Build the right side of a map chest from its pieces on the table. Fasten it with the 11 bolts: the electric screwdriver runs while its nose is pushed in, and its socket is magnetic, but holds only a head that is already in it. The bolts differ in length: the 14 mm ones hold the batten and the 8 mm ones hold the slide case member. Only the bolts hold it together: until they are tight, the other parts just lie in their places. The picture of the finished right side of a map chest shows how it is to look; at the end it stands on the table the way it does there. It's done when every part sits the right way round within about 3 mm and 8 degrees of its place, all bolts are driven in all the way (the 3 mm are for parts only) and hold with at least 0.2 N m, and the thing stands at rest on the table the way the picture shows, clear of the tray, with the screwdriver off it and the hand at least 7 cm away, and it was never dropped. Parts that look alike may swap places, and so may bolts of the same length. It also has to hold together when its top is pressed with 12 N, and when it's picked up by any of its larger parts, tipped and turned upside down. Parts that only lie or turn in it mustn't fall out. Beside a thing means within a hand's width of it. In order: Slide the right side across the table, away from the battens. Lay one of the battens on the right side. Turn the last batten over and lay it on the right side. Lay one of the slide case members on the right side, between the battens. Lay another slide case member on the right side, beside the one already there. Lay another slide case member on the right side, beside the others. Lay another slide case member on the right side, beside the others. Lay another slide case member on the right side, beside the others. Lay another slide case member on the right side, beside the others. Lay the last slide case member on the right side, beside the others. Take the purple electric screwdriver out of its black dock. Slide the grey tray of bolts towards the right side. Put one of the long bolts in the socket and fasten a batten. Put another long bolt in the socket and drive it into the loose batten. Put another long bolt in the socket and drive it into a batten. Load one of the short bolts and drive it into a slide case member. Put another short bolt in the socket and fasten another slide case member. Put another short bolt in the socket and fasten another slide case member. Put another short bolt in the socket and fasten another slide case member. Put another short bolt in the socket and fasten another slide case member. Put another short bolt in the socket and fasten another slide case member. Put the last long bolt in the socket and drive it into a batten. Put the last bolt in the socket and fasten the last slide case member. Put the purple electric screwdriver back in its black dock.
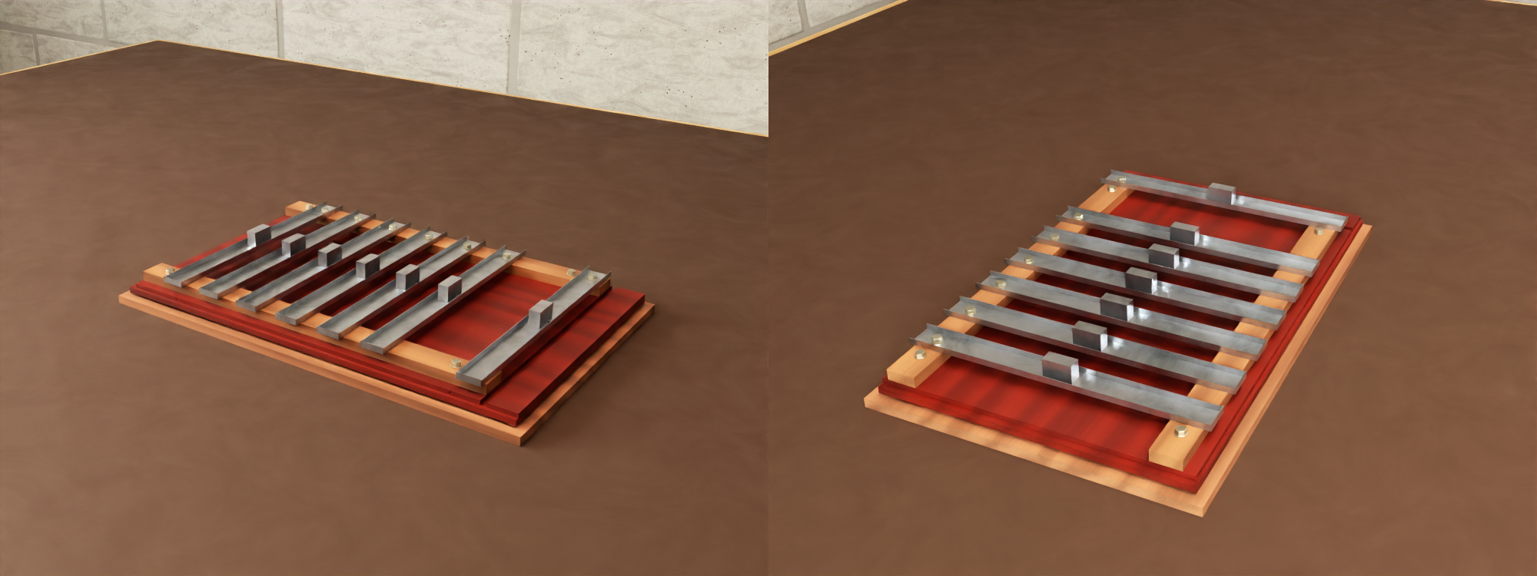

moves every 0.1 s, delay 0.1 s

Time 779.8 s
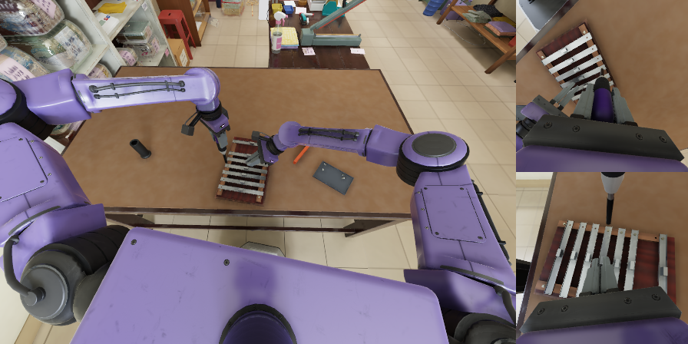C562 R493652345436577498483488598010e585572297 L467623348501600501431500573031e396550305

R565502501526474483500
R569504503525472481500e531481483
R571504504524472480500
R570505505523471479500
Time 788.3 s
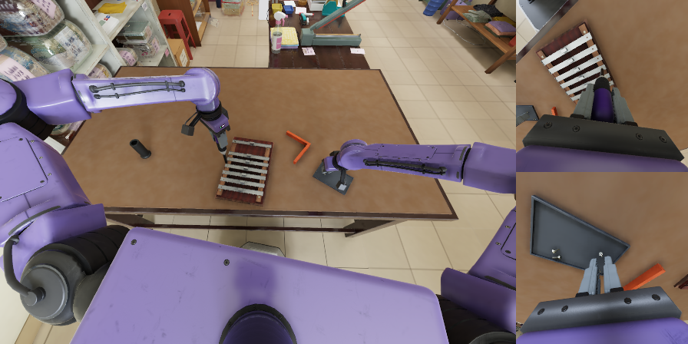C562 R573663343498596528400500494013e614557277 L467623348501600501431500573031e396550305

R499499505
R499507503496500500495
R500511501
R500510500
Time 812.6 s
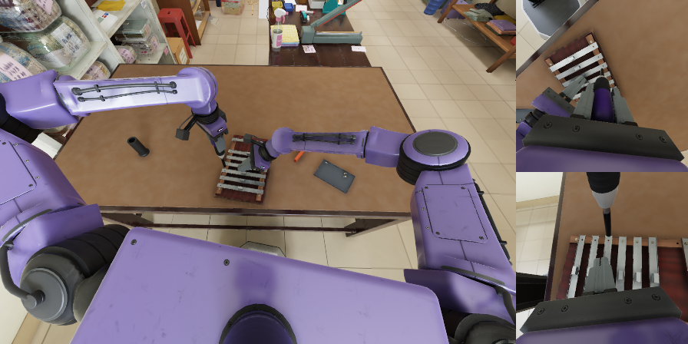C562 R483649336431572495493500600001e583571298 L467618341501600501431500573031e393549302

hold
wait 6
R500501499 L500501499
R500503499 L499503499
R500507500 L498506498
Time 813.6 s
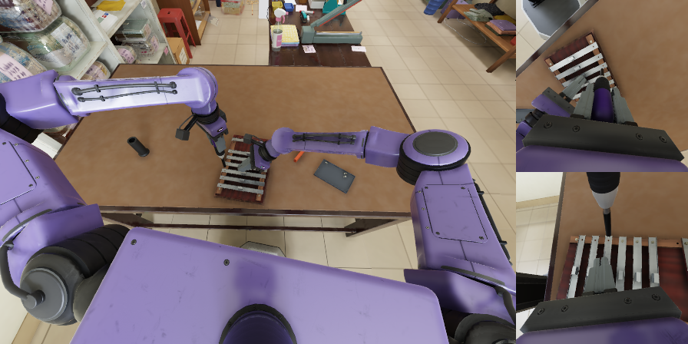C562 R483650336431572495493500600001e583572298 L467618341501600501431500573031e393550302

R501509500 L497509498
R501510500 L497511498
R501509500 L498512499
R501508499 L499510499
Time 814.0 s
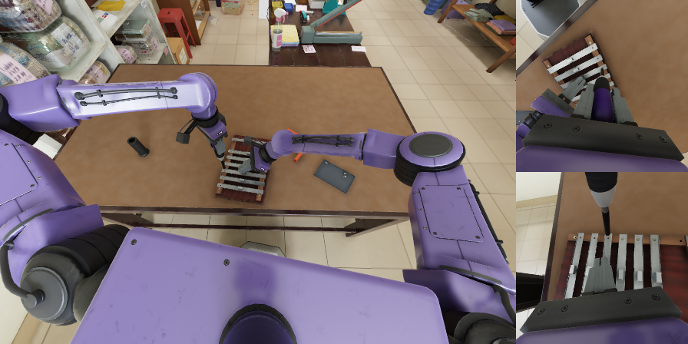C562 R483652336431572495493500600001e583573298 L466622340501600501431500573031e392551302

R501507499 L499508500
R501506499 L499506500
R501504500 L499504500
hold
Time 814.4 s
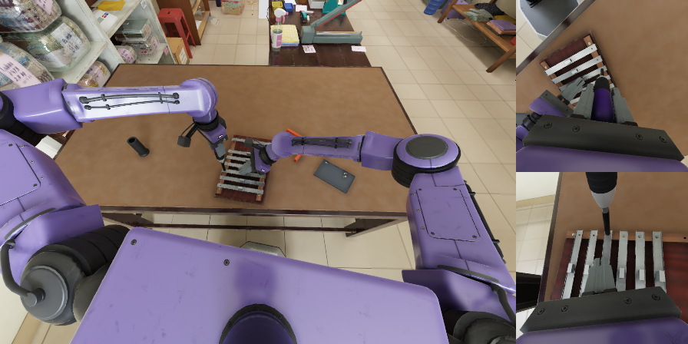C562 R483655336431572495493500600001e583575298 L466625340501600501431500573031e392552302

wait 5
R500501500
hold
hold
R500502500 L500501500
R501503500 L500503500
R501504500 L500504500
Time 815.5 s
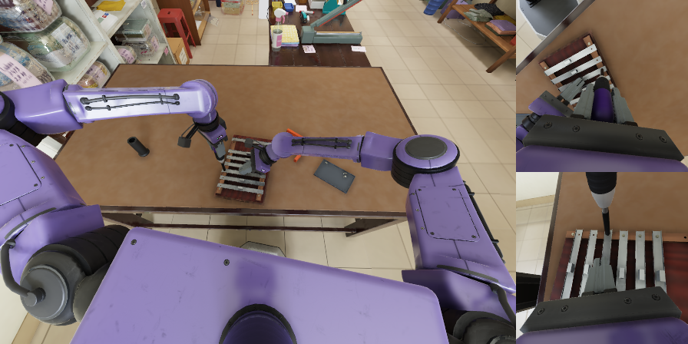C562 R483655336431572495493500600001e583575298 L466625340501600501431500573031e392552302

L500503500
L500504500
L500505500
hold
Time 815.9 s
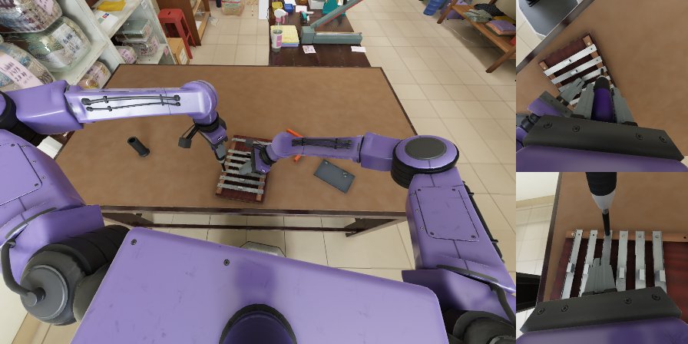C562 R483655337430572495493500600001e583576298 L466626341501600502431499573031e392552303

L500505501
hold
hold
hold
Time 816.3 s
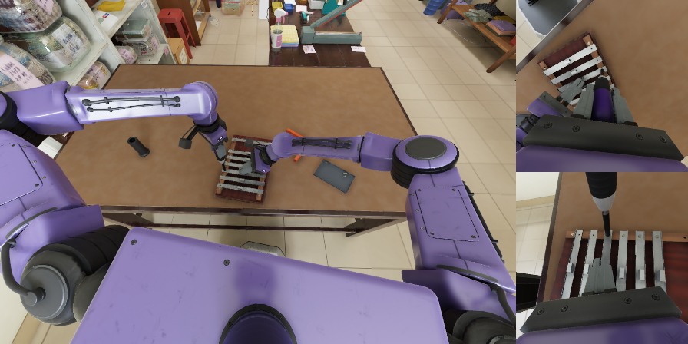C562 R483655337430572496493500600001e583576298 L466626341502600502431500573031e392552303

hold
hold
L499503500
hold
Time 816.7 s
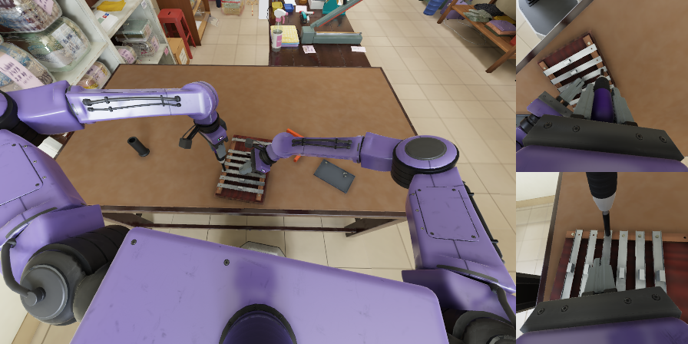C562 R483655337430572496493500600001e583576298 L466626341501600502431500573031e392552303

hold
hold
L499504500
hold
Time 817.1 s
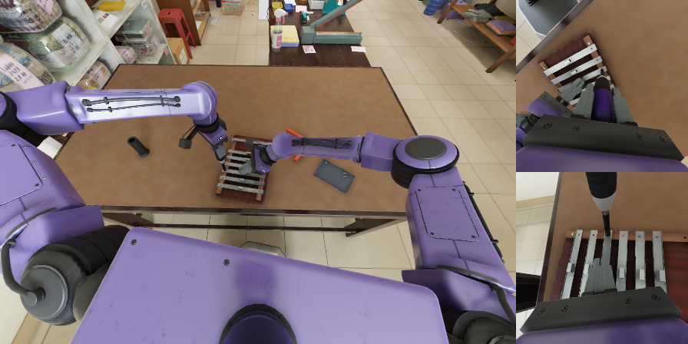C562 R483655337430572496493500600001e583576298 L466626341502600502431500573031e392552303

hold
L499504500
hold
L499505500
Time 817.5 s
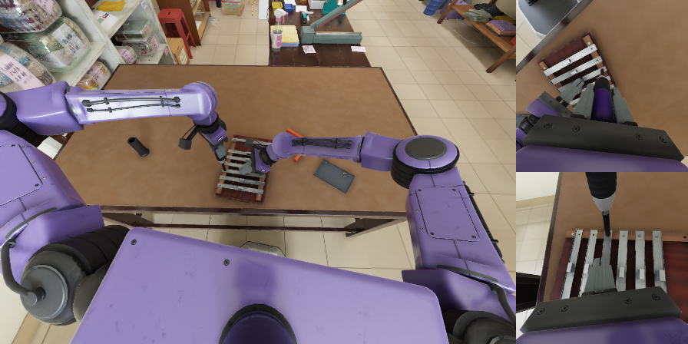C562 R483655337430572495493500600001e583576298 L466626341502600502431500573031e392553303

hold
hold
hold
hold
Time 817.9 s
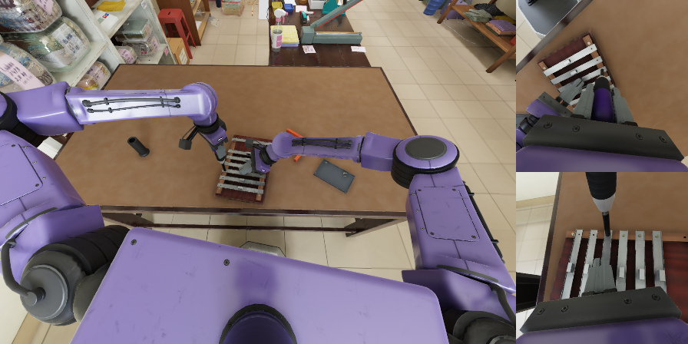C562 R483655337430572496493500600001e583576298 L466627341502600502431500573031e392553303

hold
hold
hold
hold
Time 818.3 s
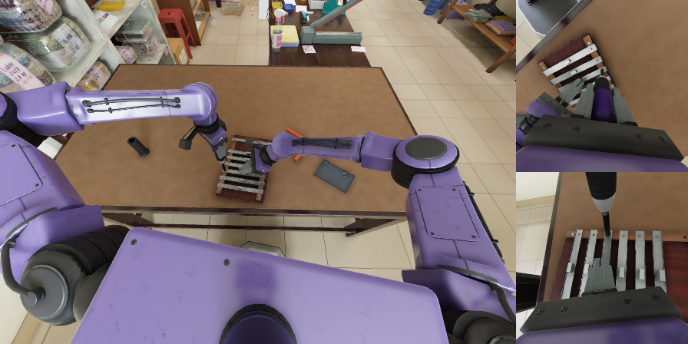C562 R483655337430572495493500600001e583576298 L466627341502600502431500573031e392553303

L499504500
hold
hold
L499505500
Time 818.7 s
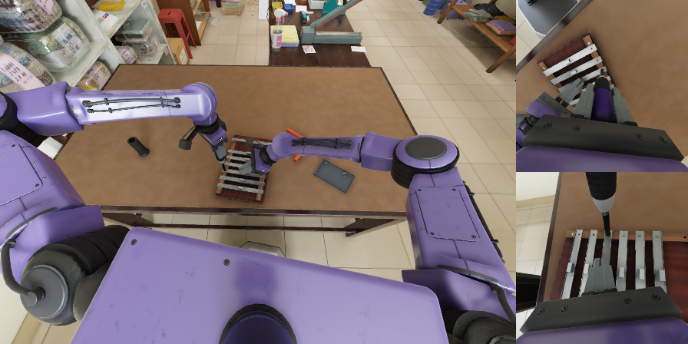C562 R483655337430572495493500600001e583576298 L466627341502600502431500573031e392553303

hold
hold
hold
L499505500
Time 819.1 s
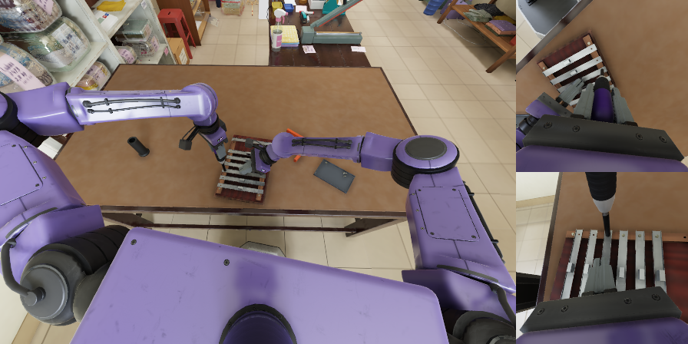C562 R483655337430572496493500600001e583576298 L466627341502600502431500573031e392553303

hold
hold
hold
hold
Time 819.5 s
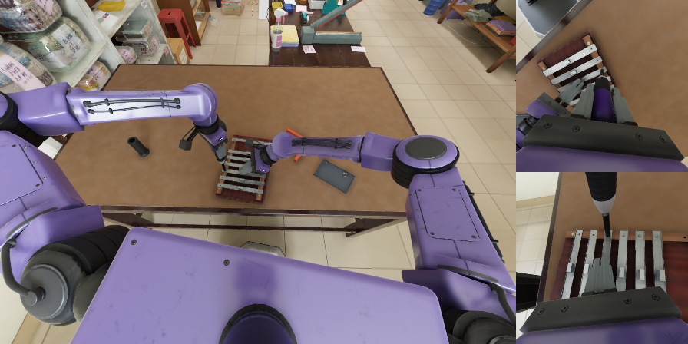C562 R483655337430572496493500600001e583576298 L466627341502600502431500572031e392553303

hold
hold
hold
hold
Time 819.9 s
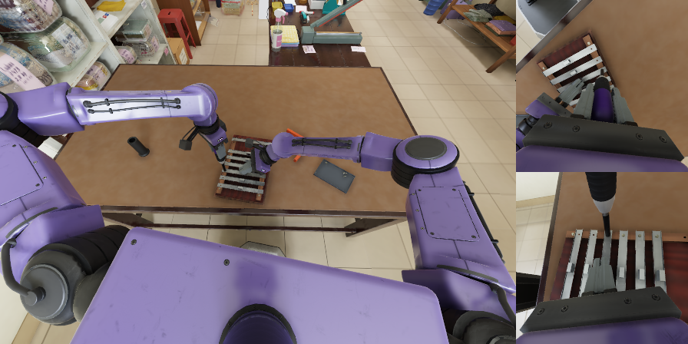C562 R483655337430572496493500600001e583576298 L466627341502600502431500573031e392553303

hold
hold
hold
R500504500 L499503500
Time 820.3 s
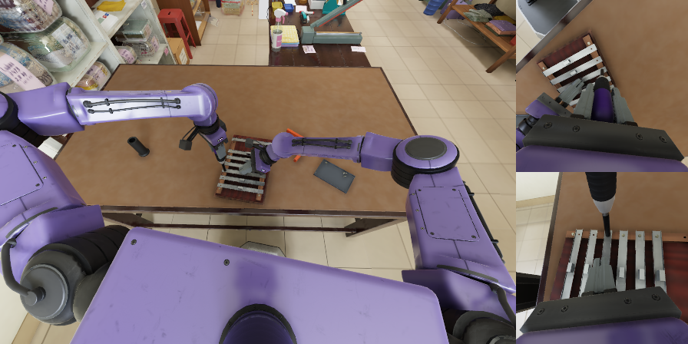C562 R483655337430572496493500600001e583576298 L466627341502600502431500573031e392553303

R500505500 L500502500
L500500500
R500506500 L500498500
L500497500
